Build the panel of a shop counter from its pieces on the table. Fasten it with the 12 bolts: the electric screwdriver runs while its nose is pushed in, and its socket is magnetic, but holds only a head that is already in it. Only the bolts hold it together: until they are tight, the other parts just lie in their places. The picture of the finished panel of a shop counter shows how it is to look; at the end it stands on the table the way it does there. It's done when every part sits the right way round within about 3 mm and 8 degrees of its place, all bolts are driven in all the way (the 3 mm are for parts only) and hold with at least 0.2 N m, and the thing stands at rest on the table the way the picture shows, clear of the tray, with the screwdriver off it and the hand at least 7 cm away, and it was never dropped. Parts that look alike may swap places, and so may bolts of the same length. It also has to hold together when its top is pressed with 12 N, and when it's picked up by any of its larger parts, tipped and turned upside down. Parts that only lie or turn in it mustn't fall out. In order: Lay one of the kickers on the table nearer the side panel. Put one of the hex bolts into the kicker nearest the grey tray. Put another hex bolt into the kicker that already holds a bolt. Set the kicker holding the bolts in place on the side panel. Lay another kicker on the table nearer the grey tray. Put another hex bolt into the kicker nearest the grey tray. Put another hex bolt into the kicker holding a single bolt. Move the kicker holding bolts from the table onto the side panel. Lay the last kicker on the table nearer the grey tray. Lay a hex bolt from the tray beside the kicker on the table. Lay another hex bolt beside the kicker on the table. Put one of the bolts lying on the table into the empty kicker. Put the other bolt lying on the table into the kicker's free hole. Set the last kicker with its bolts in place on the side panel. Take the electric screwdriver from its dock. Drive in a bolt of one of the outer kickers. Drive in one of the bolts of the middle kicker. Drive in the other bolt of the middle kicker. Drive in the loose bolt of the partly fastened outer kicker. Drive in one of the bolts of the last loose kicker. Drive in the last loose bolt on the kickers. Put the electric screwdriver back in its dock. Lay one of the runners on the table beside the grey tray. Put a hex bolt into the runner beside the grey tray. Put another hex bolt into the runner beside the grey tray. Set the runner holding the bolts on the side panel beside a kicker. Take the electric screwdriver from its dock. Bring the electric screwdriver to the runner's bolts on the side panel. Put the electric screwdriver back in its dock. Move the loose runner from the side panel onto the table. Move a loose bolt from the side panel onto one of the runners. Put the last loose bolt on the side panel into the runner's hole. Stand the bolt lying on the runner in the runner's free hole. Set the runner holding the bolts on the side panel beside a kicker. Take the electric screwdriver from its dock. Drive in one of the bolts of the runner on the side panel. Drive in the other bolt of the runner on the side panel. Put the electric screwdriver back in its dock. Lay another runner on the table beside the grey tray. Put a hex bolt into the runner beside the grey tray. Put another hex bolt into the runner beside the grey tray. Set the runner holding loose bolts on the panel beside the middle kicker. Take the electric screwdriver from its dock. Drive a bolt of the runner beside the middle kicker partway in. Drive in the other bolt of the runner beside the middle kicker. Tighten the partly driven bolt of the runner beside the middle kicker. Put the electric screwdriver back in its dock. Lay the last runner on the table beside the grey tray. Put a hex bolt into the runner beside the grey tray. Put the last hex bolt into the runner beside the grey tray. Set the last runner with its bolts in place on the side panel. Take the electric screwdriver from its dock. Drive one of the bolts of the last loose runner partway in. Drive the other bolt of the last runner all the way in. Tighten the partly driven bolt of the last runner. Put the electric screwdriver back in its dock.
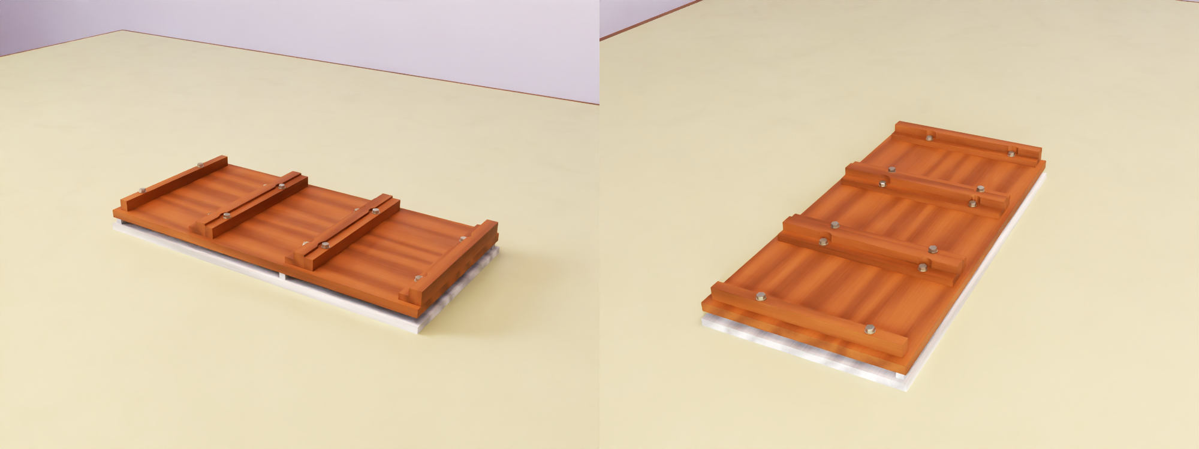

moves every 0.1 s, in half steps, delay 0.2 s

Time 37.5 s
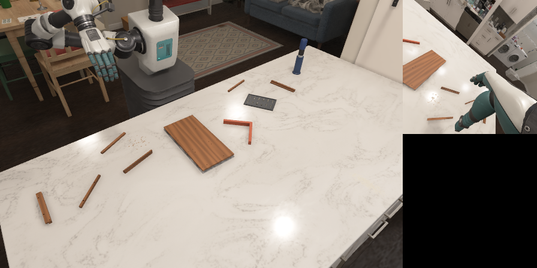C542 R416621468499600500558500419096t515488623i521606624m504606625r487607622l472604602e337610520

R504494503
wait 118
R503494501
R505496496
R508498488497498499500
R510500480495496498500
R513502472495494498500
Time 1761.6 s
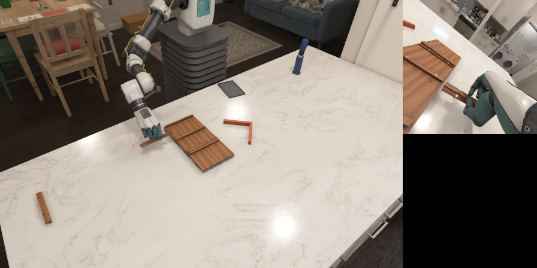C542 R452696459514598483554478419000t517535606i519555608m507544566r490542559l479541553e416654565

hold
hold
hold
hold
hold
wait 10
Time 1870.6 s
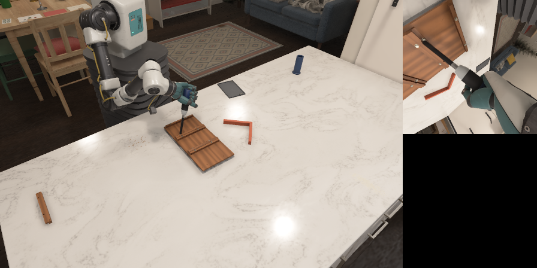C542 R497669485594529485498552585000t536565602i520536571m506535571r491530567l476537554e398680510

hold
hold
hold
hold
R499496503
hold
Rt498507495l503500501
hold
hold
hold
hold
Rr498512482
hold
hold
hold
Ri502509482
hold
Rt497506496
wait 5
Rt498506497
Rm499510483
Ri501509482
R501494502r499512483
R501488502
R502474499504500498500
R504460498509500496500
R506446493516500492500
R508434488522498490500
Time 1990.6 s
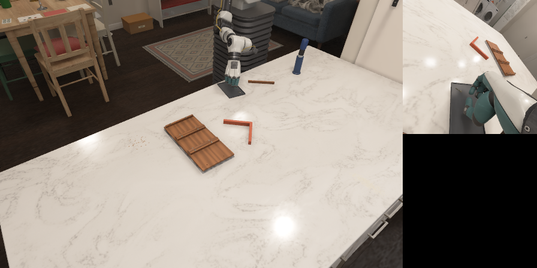C542 R541702565500600500488500401001t518535606i518559608m506544574r490540566l479539560e529663669

R526518484492502502500
R520520486492502502500
R513520494
R506514499
R501508502
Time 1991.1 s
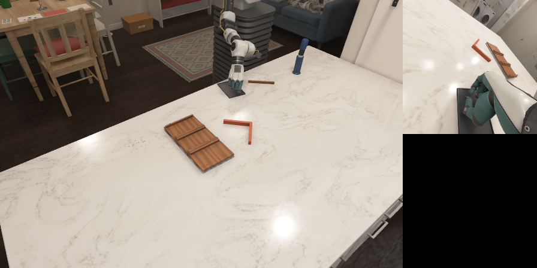C542 R546707561499600495487495401001t518535606i518559608m506544574r490540566l479539560e537663668

R501502502
R501500502
hold
hold
Rt500502500i500499501
Rt500505500i501496501
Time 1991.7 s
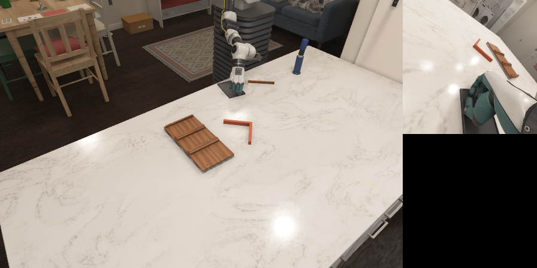C542 R546709561499600494487494401001t518535606i518558607m506544574r490540566l479539560e537663668

hold
Ri500496500
Rt500503500i500496500
Rt500503500i500499500
Rt500500499
Rt500501498i500497498m500500498r500500498l500500498
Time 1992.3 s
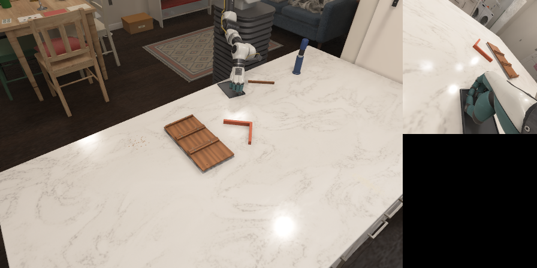C542 R546709561499600494487494401000t518540607i519553608m506544574r490540566l479539560e538663668

R500500504m500500497r500500497
Rt500502499m500500497l501500497
Rm500500497r500500497
Rm500500497r500500497l501500497
Rm500500497r500500497
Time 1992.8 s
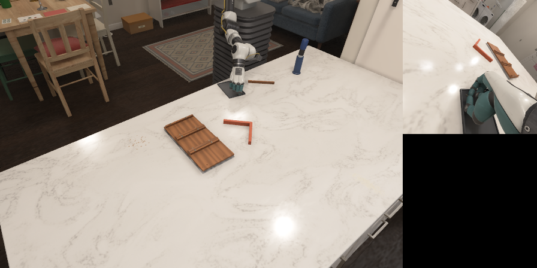C542 R546709561499600494487494401000t518540606i519553607m507544571r490540563l479539557e537663668

Rm500500497r500501498l500501498
hold
Rr500501499
R500498504l500501499
R498496505
R498492505
R498490505l500500501
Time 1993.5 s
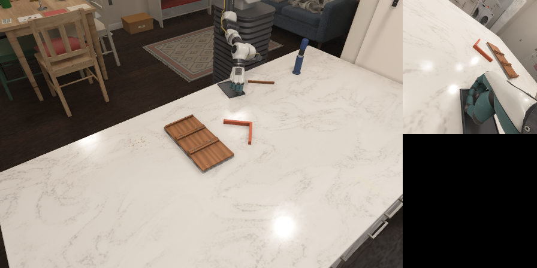C542 R546709561499600495487495401000t518540606i519553608m507544567r490541559l479541553e537663668

R499488503m500500501
R499488503r500500501
hold
Rt500501500
hold
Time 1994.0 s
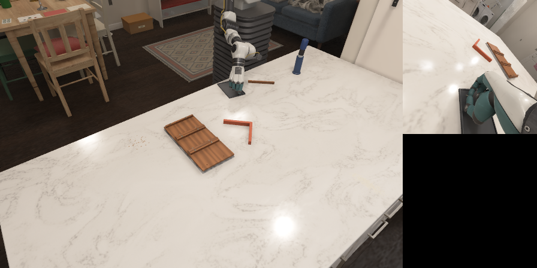C542 R546708561499600495487495401000t518540606i519553608m507544568r490541560l479541554e537663668

hold
Rt500502499
hold
hold
hold
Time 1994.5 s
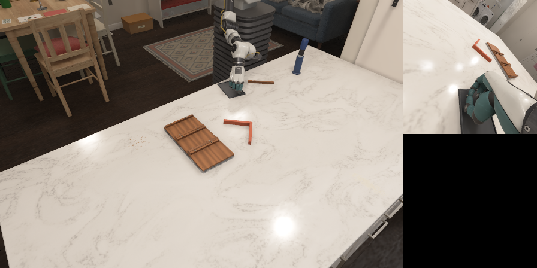C542 R546708561499600495487495401000t518540606i519553608m507544568r490541560l479541554e537663668

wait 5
R502492504t500501500i500498499m500500501l500499501
R502486504i500499499r500500501
R507480506499496503500m500500502r500500502l500499501
R511478510498490505500l500500501
R521480517497480508500m500500502
R527482520495472509500i500499500r500499501l501500501
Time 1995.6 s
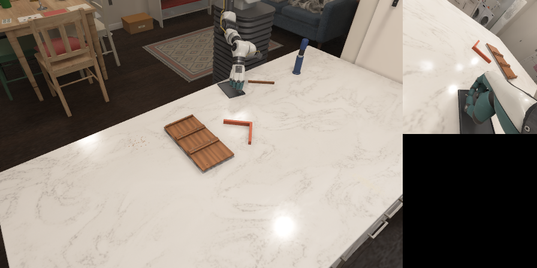C542 R547705562498600494490494401000t518540607i519553607m507544569r490541562l478540556e536663669

R532486522496466511500m499500502
R534490522494462511500r500500501l500500501
R535492523495460513500
R536492525495460513500l500500501
R536490525494462511500
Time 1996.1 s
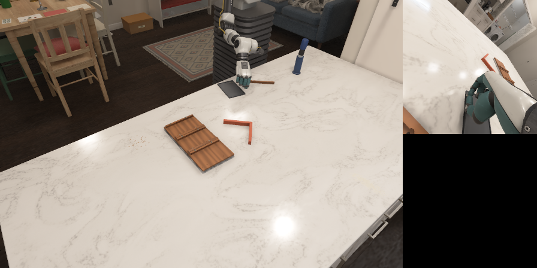C542 R555702567490599488522490403000t518540607i519553608m506544571r490541563l479540557e534667673

R536490525494462511500
R536492525494462511500r500500501
R538492524495460513500
R538492524495460513500
R537492523495460513500
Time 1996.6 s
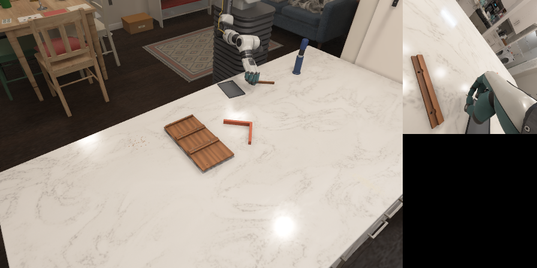C542 R563701571485597480551490415000t518540607i519553608m506544571r490541564l479540558e533670676

R537490523494460511500
R537490523494462511500m500500501
R538490524494462511500
R538492524495462513500
R536490525495460513500
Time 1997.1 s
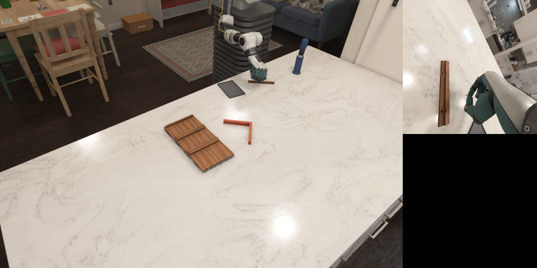C542 R572700576483594470577494437000t518540607i519553608m506543572r490541564l479540558e534672678

R536490525495460513500
R534490526492460512500
R534492526494462511500
R532494525494464511500
R529494520496468511500
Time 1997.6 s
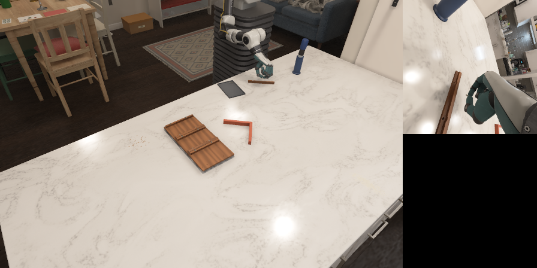C542 R580699582484590459594501466000t518540607i519553608m506543572r490541564l479540558e536673679

R523496516497476508500
R516496510498484505500
R508496507
hold
R501496502
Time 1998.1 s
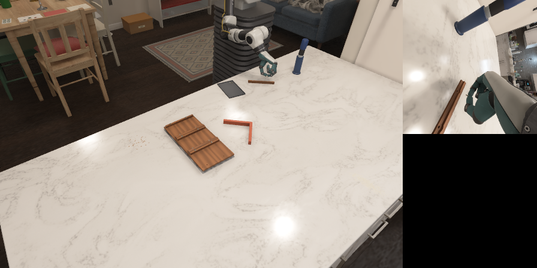C542 R585698584487588454598506484000t518540607i519553608m506543572r490541564l479540558e539673679

R501496502500500500500
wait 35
R501498502498500501500
R502498504494498501500
R503502505487498501500
R502504508479498503500
R502508510471496505500
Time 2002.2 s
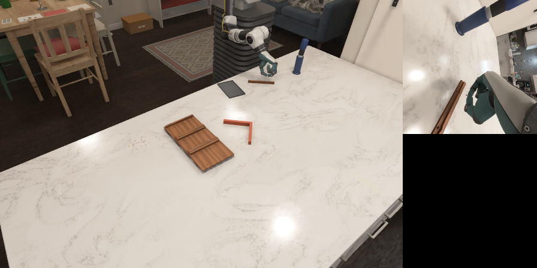C542 R585699584487587452599506484000t518540607i519553608m506543572r490541564l479540558e539674680

R502512510465496505500
R504514509460496505500
R506514508459496506500
R506514508460494505500
R506512508465496505500
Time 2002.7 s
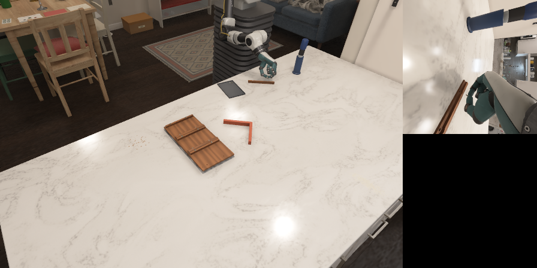C542 R586701585486570430599506485000t518540606i519553608m506543572r490541564l479540558e537681692

R503510507471496505500
R504506505479498503500
R502504504487498501500
R502500504494500501500
hold
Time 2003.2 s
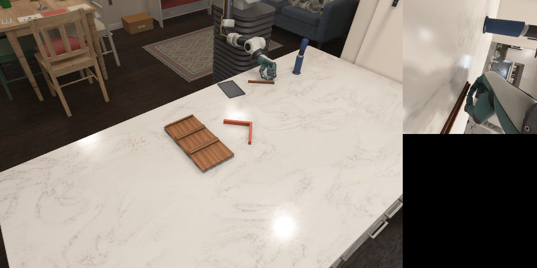C542 R587703585486551415599506487000t518540606i519553608m506543572r490541564l479540558e538685700

R501496502
hold
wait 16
R499500503
R500502504
R500504504
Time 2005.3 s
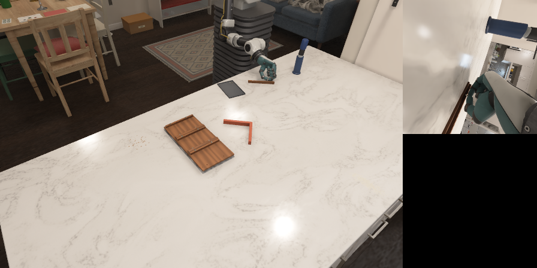C542 R587704585486550414599506487000t518540606i519553608m506543572r490541564l479540558e538685700

hold
hold
R501498502
R501498497
hold
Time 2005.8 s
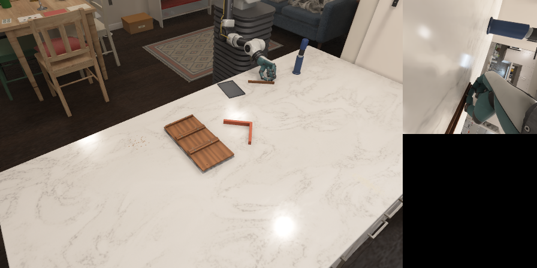C542 R587705586486550414599506487000t518540606i519553608m506543572r490541564l479540558e538685700

hold
hold
R500498504
hold
hold
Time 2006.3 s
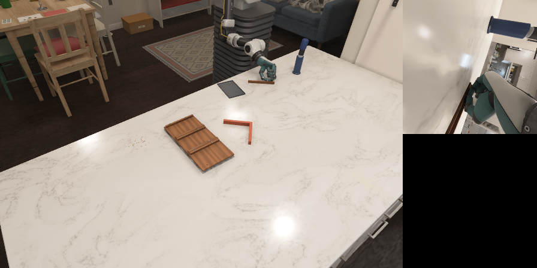C542 R587705585486550414599506487000t518540606i519553608m506543572r490541564l479540558e538685700

hold
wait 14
Ri500499500
Rt500498500i500502500
Rt500495500i499505500
Ri499506500
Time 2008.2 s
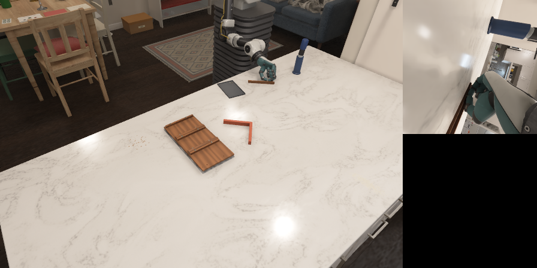C542 R587705585486550414599506487000t518540606i519553608m506543572r490541564l479540558e538685700

Rm500500501r500500501l500500501
hold
Rm500500502l500500501
R500494504m500500501r500499501
R499492507
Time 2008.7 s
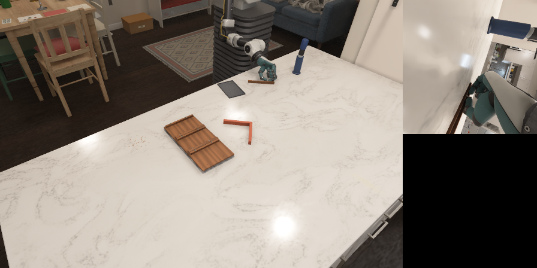C542 R587705585486550414599506487001t518535606i518559608m506543573r490541565l479540559e538685700

R500488509
R500480509
R498472510502502499500i500499500l500499501
R493468510503504496500
R485470509506510493500
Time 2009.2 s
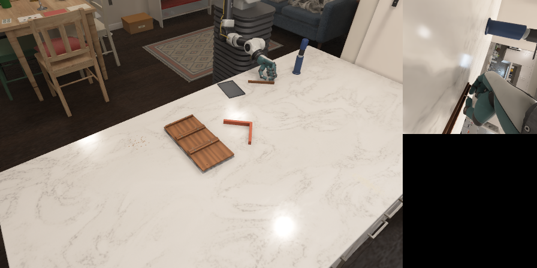C542 R587702587486550415599506487002t518535606i518559608m506543574r491540566l479539559e537685701

R475476507510518489500
R464484503515526484500
R458494500515530480500
R453500500515530480500
R453498498517532479500
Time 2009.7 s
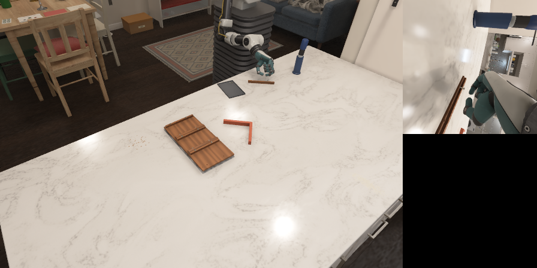C542 R580699588479559422596497471001t518535606i518559608m506543574r491540566l479539560e533684700

R452494496517532479500
R453492498517532479500
R453494498517532479500
R454496497517532479500
R456496496517532479500
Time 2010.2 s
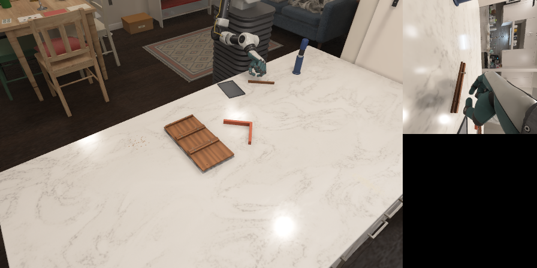C542 R567699587472574439583487446001t518535606i518559608m506543574r491540566l479539560e524682697

R453496498517532479500
R451496499517532479500
R452498500518532481500
R454498501517532479500
R455496503517530479500
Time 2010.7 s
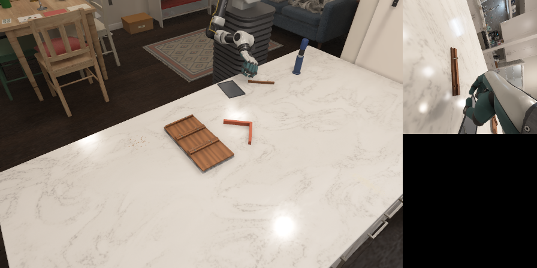C542 R556700587473587459562483423001t518535606i518559608m506543574r491540566l479539560e516677693

R453496502517530479500
R451496499518532481500
R450500497517532479500
R447500496517532479500
R447500496517530479500
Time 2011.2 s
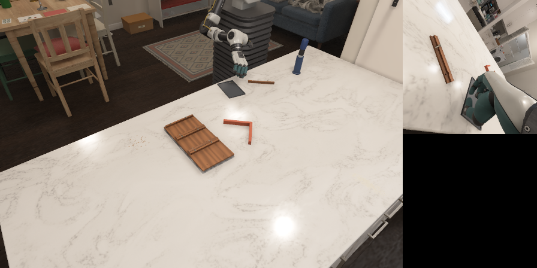C542 R544701587481596479536487408001t518535606i518559608m506543574r491540566l479539560e506670689

R450498497517532479500
R454500497516530482500
R460500499514528482500
R469498499511520486500
R476496500508514489500
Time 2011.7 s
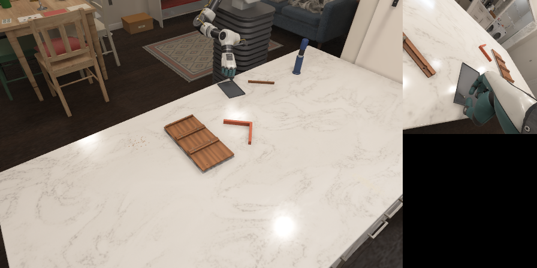C542 R533702587495600496510496401001t518535606i518559608m506543574r491540566l479539560e497662686

R485494500506508493500
hold
R498496501500502500500
hold
hold
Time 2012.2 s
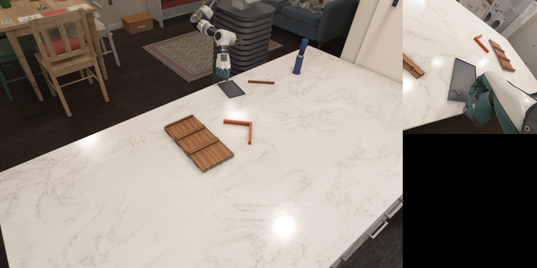C542 R529702586500600500502500400001t518535606i518559608m506543574r491540566l479539560e494658685

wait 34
R504496503
R509498500
R515502500
R522510496503500501500
R529516495
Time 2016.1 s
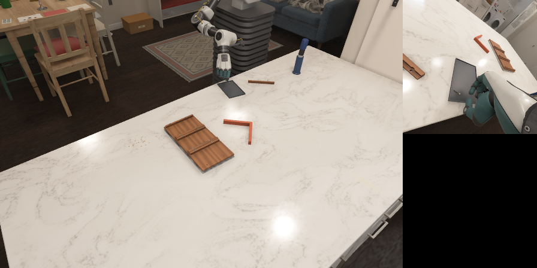C542 R531702586500600500502500400001t518535606i518559608m506543574r491540566l479539560e496660685

R530518497
R522518501
R512514503500500500500
R504512505
R500506504
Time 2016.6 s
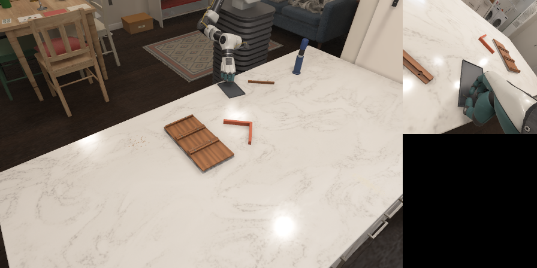C542 R536707585500600502502502400001t518535606i518559608m506543574r491540566l479539560e505666684

R499502503
hold
R501498502t500504500i501495500
hold
Ri501494499
Rt500502500i500496500
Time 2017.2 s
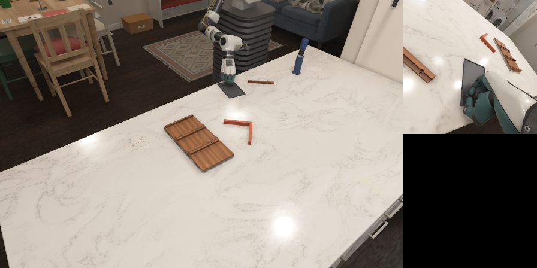C542 R536709585500600502502502400000t518538606i519555608m506543574r491540566l479539560e506667684

Rt500503500i500497500
R501490502t500499500i499500500
R499496503t500501498i500498498m500500499r500500499l500501499
R501498502t500501498i501497498m500500497r500500497l501500497
Rt500503498i501496498l501500497
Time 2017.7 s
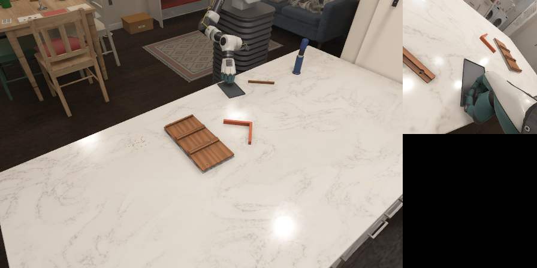C542 R536708585500600502502502400000t518539606i519552608m506543574r491540566l479539560e506667684

Rt500503499m500500497r500500497l501500497
Rm500500497r500500497
Rm500500497l500501498
Rm500500497r499501498
Rl500501499
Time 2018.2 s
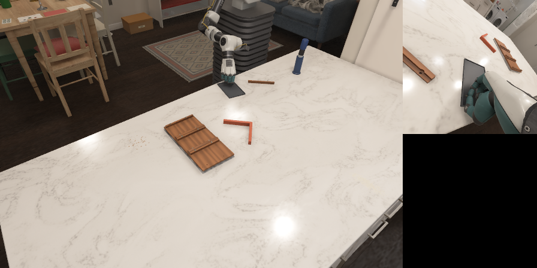C542 R536709585500600502502502400000t518539606i519552608m506544569r491540561l479539555e506667684

Rl500501499
Rm500501499r500501499
hold
Rr500501499
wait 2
R499494503t500502500i500498499m500500501
R501490502m500499502r500500501l500499501
R501482502500498500500t500501500r500500502
R505474502501496502500m500500502l500499502
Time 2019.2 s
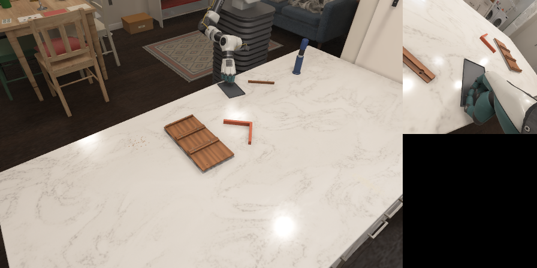C542 R536709585500600502502502400000t518539606i519552608m506544567r490542559l479541554e506667684

R512470501497490504500i500499499m500500502r500499502
R523472502495484504500m500500503l501500502
R531478505494474507500r500500502
R540482506493468510500
R545488506492464511500m500500501r500500501
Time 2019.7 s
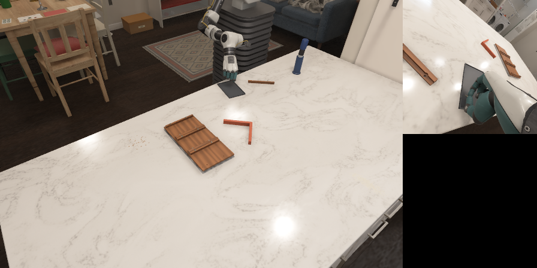C542 R540703585496600499513500401000t518539606i519552608m506543570r490541562l479540557e506666683

R546490505490462511500
R548492504490460511500m500500501l500500501
R548494504490460511500
R547494502492460512500
R544494504492462512500r500500501
